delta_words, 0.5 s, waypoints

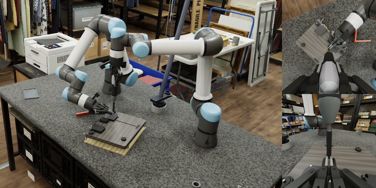R -105 913 1569, 94 23 -23, -24 -1 -97, 2. L -82 710 1566, -1 100 -1, -44 0 90, 32. Camera 1032, 4 44 90, 100 -9 0

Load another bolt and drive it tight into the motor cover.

R away 1 tipaway 0 open 14 L away 1 ccw 2 close 10
